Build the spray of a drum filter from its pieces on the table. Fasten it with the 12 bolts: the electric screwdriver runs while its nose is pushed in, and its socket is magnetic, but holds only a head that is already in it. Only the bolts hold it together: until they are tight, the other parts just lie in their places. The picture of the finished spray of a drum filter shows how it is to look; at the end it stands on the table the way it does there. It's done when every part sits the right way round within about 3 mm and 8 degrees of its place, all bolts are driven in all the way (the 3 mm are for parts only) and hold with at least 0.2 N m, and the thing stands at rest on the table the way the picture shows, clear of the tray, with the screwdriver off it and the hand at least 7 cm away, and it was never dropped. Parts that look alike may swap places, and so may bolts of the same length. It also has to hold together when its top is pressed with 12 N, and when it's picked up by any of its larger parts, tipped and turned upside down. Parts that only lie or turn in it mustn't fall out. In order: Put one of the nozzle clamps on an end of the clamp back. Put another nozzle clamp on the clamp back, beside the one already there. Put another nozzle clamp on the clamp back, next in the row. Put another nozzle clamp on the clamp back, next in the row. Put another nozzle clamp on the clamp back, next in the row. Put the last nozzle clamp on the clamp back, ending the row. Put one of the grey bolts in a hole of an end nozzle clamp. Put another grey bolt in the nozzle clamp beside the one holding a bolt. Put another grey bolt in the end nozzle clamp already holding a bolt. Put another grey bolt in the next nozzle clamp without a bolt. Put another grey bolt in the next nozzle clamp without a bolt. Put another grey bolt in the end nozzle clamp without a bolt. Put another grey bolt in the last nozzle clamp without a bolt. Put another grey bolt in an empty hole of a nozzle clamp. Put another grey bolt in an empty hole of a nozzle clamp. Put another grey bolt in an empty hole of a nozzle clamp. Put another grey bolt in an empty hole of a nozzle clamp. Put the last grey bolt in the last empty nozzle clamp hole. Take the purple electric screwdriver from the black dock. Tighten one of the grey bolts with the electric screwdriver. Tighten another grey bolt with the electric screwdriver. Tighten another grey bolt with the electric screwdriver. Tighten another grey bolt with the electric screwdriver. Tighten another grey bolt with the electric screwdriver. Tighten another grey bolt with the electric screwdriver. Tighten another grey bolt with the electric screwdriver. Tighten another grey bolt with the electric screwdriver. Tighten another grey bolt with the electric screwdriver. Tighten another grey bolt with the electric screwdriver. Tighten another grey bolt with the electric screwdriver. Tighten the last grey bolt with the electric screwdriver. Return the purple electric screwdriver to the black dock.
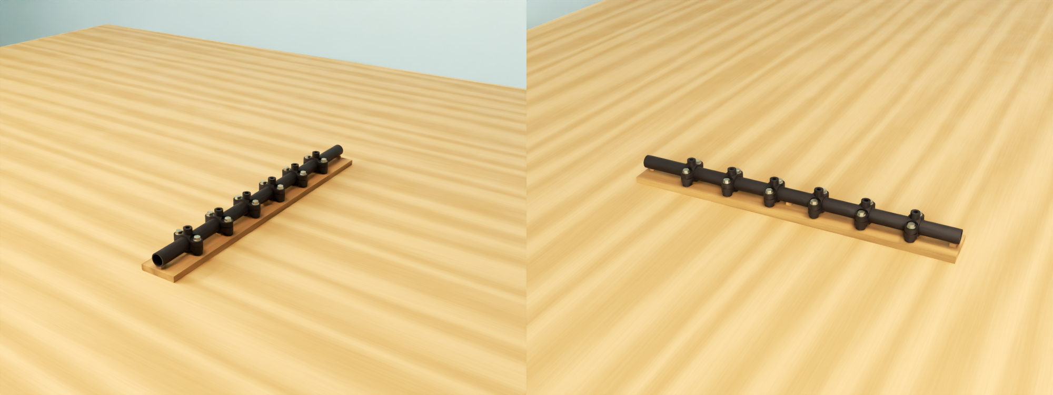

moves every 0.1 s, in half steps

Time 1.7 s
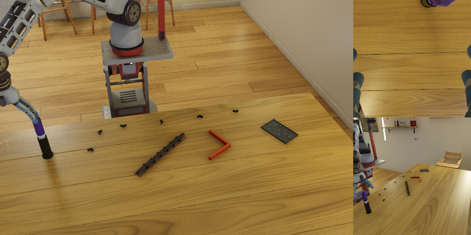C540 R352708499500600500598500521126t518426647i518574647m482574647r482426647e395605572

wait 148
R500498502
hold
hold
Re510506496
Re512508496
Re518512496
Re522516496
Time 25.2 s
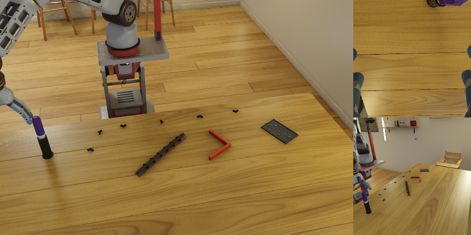C540 R347708497500600500598500521126t518426647i518574647m482574647r482426647e391605571

R500490500t500507500i500493500m500493500r500507500
R504482506500502498500t500510500i500490500m500490500r500510500
R510474514500504496500t500510500i500490500m500490500r500510500
R522472530502508492500t500509500i500490500m500490500r500510500
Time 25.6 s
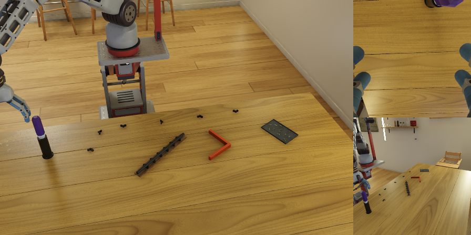C540 R348705499501600500598499520110t518437647i518563647m482563647r482437647e391603573

R534474546504514488500t500506500i500490500m500490500r500510500
R549486567508522482500t500505500i500489500m500489500r500511500
R561498581510528478500t500505500i500489500m500489500r500511500
R569510589514532474500t500507500i500489498m500489498r500511498
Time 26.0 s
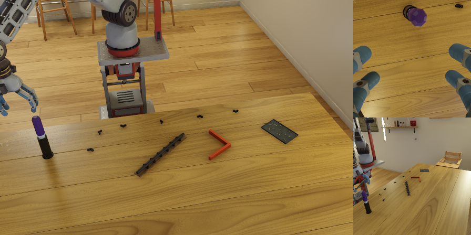C540 R358701511512599503599488506089t518445647i518550647m482550647r482450647e393594580

R571518595516534472500t500508499i500489493m500489493r500511493
R569526593518536470500t500508500i500489489m500489489r500511489
R569530591518536470500t500508497i500490487m500490487r500510487
R571536585520538470500t500509493i500491490m500491490r500509490
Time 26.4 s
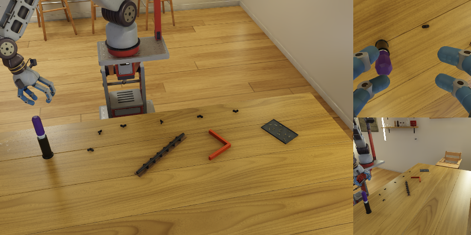C540 R372706529532594508593470480063t518455646i518535636m482535636r482465636e394589586

R571540583522542470500t500509490i500496494m500496494r500504494
R569546579526544470500t500509488i500497498m500497498r500503498
R569552575528546468500t500509490i500497499m500497499r500503499
R567562567532548466500t500507497i500498500m500498500r500502500
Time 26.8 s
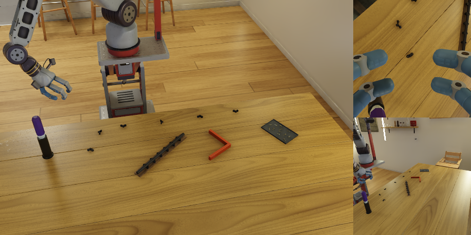C540 R387714545554584510575459448045t518468633i518529631m482529631r482471631e390590587

R563568561534550466500t500502504i500491497m500491497r500509497
R559576551536552466500t500508501i500481492m500482492r500518492
R558582541538554468500t500515494i500475487m500475487r500525487
R552588529540552468500t500513491i500485493m500485493r500515493
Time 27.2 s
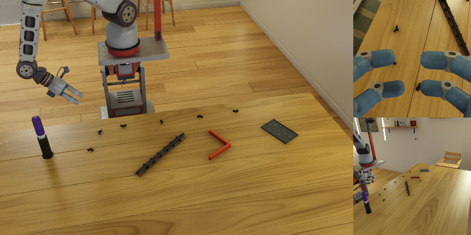C540 R400729555574567506540462416018t518478632i518512624m482513624r482487624e380601582

R548592520540550470500t500495498i500515507m500515507r500485507
R542598512538548472500m500519509r500481509
R536604506538546476500m500517508r500483508
R528602502532538480500i500508502
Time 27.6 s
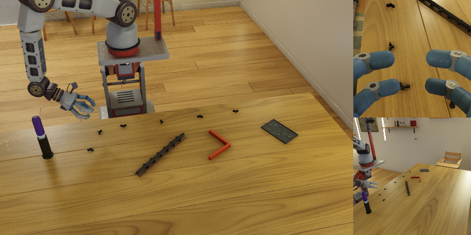C540 R409748558586550495503484401035t518474630i518525630m482524630r482476630e368624575

R522594500526530484500t500499502m500503501r500497501
R516578500518522490500t500499501
R510560500512514494500
R506540500t500500499
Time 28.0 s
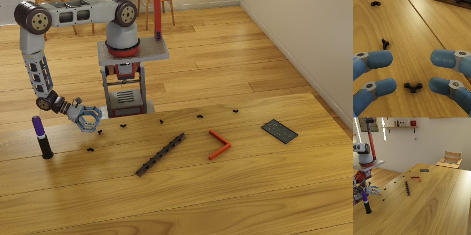C540 R413764558589544487486499401039t518472631i518527630m482527631r482473631e363642572

R504524500502502500500
R502512500
hold
hold
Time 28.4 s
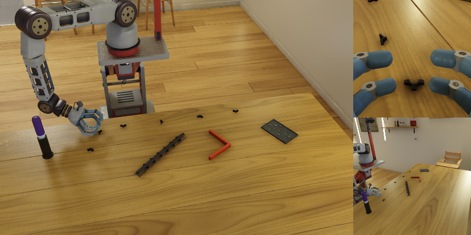C540 R413767558589544487485500401039t518472631i518527630m482527631r482473631e363646571

R500500500
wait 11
R500504500
R502508498500502500500
R504512498
R504512498500502500500
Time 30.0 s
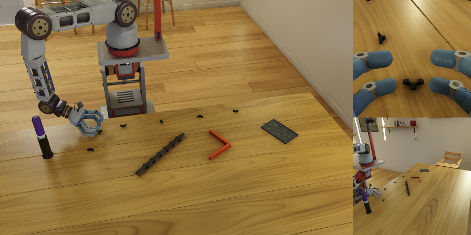C540 R414769557589544486484500401039t518472631i518527630m482527631r482473631e363647571

R504512498500502500500
R504510498500504500500
R504510498
R504510498
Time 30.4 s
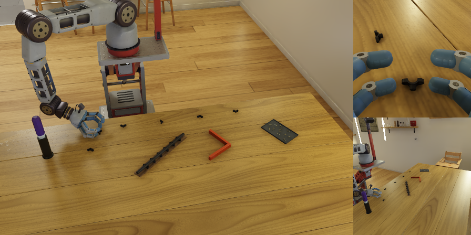C540 R415771557588544484483500402039t518472631i518527630m482527631r482473631e363649571

R504510498
R504508500
R502506500
R502506500
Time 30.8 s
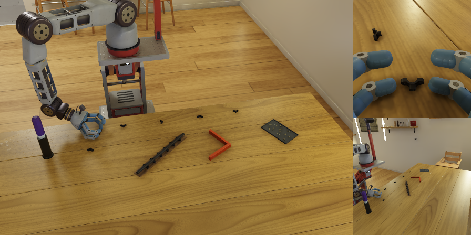C540 R415773557588544484482500402039t518472631i518527630m482527631r482473631e363651570

hold
R502504500
R500500500
hold
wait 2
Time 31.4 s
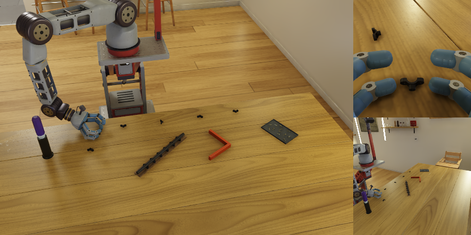C540 R415773557588544484482500402039t518472631i518527630m482527631r482472630e363651570

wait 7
Rr500499500
hold
hold
hold
hold
hold
hold
R500498500
R498498502r500500501
R496496502
Rr500501500
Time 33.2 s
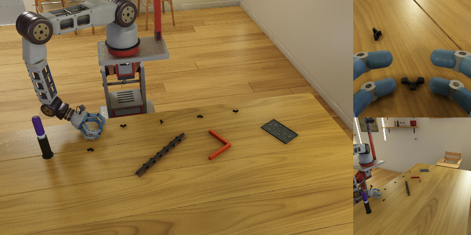C540 R415773557588544484482500402039t518472631i518527630m482527631r482472631e363650570

R500502500
hold
Rt500504500i500497500m500497500r500504500
Rt500505500i500495500m500495500r500505500
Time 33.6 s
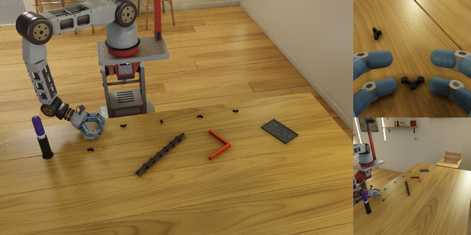C540 R415773557588544484482500402038t518473631i518527630m482527631r482473631e363651570

Rm500495500r500505500
Rt500503500i500495500m500495500r500505500
Ri500495500m500496500r500504500
Rt500502500m500497500
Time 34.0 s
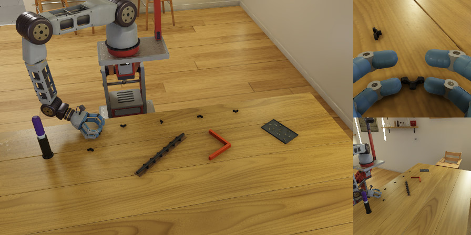C540 R415773557588544484482500402027t518478631i518521630m482521630r482479631e363651570

Rt500503500i500498500
Rt500500499i500498499m500497499r500503499
Rt500502498i500494497m500493497r500507497
Rt500504497i500490496m500489495r500511495
Rt500504498i500493497m500490495r500510495
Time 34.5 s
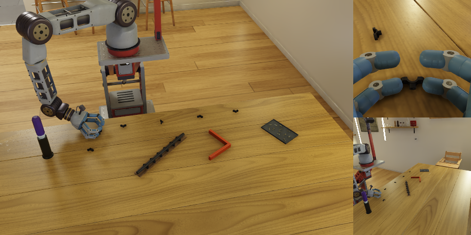C540 R415773557588544484482500402017t518481629i518514628m482520630r482480631e363651570

Rt500500502i500505503m500499500r500501500
hold
Ri500507503
hold
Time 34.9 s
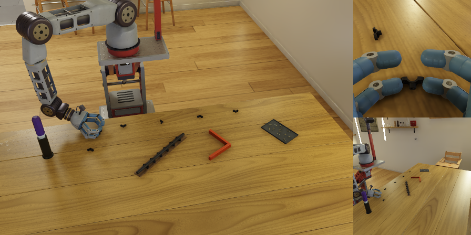C540 R415773557588544484482500402020t518481630i518518630m482520631r482480631e363651570

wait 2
Rm500498500
Rr500501499
hold
Rr500502499
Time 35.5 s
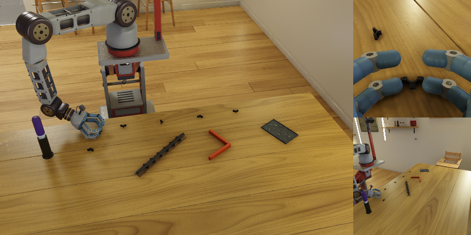C540 R415773557588544484482500402021t518481631i518519631m482520631r482480631e363651570

Rm500498499
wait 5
Rr500503499
hold
R500492500m500497498
R500472500498500500500
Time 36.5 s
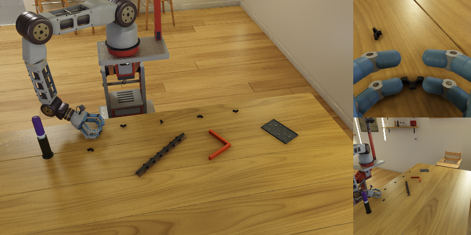C540 R415772557588544484482500402021t518481631i518519631m482520631r482480631e363650570

R500456498
R500450498498500502500
R500460500
R500476502r500504499
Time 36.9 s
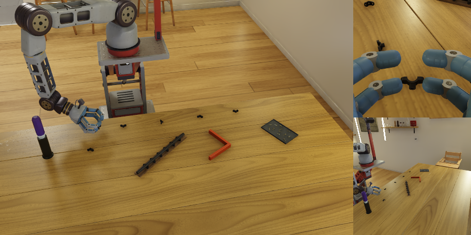C540 R415764557588545484482499402021t518481631i518519631m482520631r482480631e364641571

hold
R500500500
hold
Rm500496499r500504498
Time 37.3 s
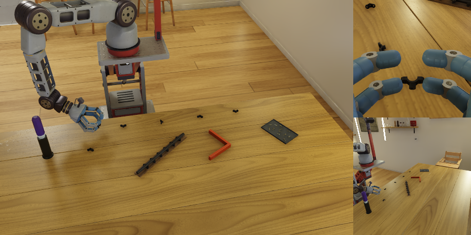C540 R415763557588545484482499402021t518481631i518519631m482520631r482480631e364640572

B500503500
B500513500
Rm500496498 B500527500
B500537500
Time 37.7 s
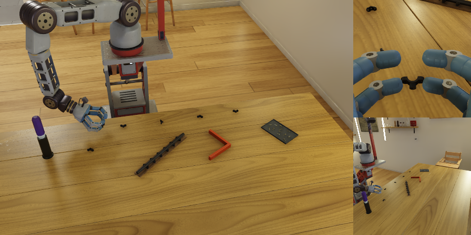C540 R421763558588544484483499402021t518481631i518519631m482520631r482481631e369640573

B500534500
Rr500504498 B500520500
Rm500495498
hold
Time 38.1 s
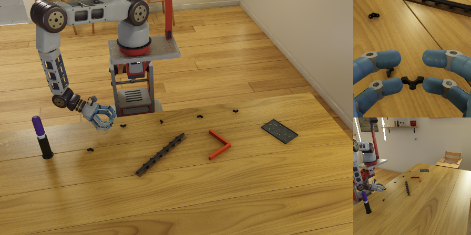C540 R429763560588545484482499402021t518481631i518519631m482520631r482480631e378640575

hold
hold
Rr500505497
hold
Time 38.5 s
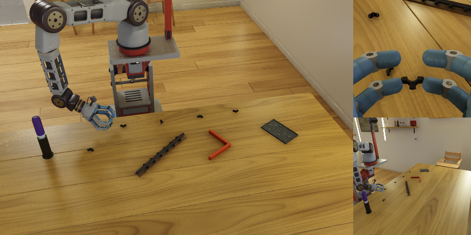C540 R428763560588544484482499402021t518481631i518519631m482520631r482480631e377640575

hold
hold
Rm500495497
hold
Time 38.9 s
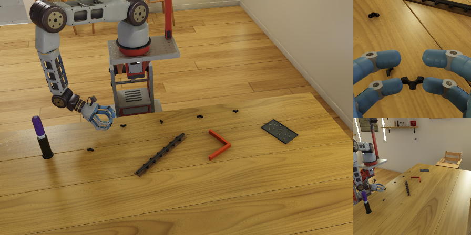C540 R428763560588544484482499402021t518481631i518519631m482520631r482480630e377640575

Rm500494497
hold
R504500496500496502500
R510500492502488506500
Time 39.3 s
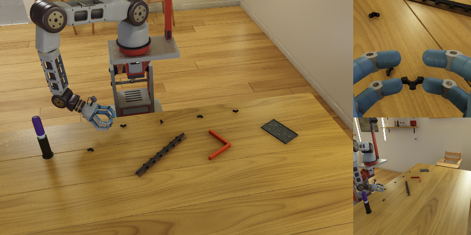C540 R429763559588545485484498401021t518481631i518519631m482520631r482480630e378640574

R518502484504478514500r500506498
R526502474504468520500
R536502464504458528500
R542502458504452534500
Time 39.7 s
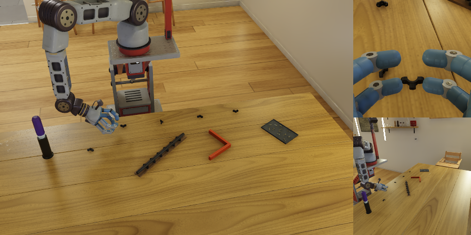C540 R435764555581559507508501400021t518481631i518519631m482520631r482480631e390635566

R544502452502450538500m500493497
R547504450500450540500
R549506449496452542500
R551508445492454544500
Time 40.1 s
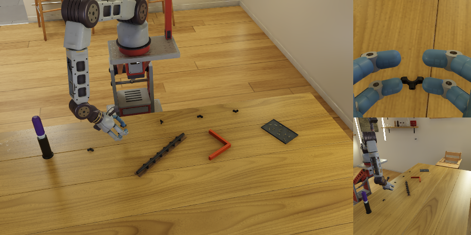C540 R443765546555578530540507409021t518481631i518519631m482519631r482480631e415627556

R553508441488458544500
R555506435482458544500r500507497
R555506433478460544500
R559504425472462544500
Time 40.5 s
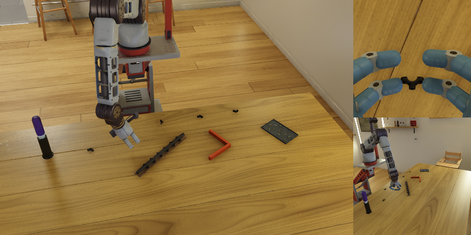C540 R453767532520593530562512422021t518481631i518519631m482519631r482480631e440623553

R563504419466466538500
R567506415462470532500
R567508419460476524500r500507496
R567510427462480516500
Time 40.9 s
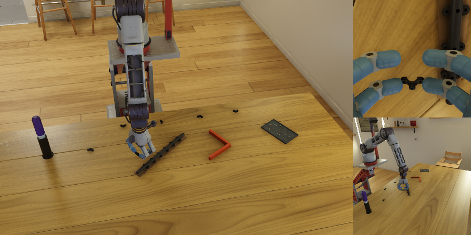C540 R466769515496600506574507433021t518481631i518519631m482519631r482481631e460622554

R555512443470484508500
R540516458478490504500
R522514476486496500500
R510514490494498500500
